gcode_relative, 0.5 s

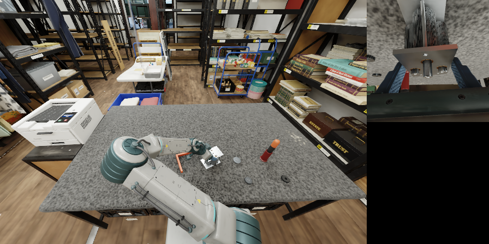R 467 -9 103, 30 -60 -74, 90 44 1, 75. Base. Camera 8 153 766, 75 2 -66, 3 -100 0

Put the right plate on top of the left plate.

G91 G1 X-0.4 Y-0.1 Z-2.6 A0.0 B0.0 C0.0 S64.6
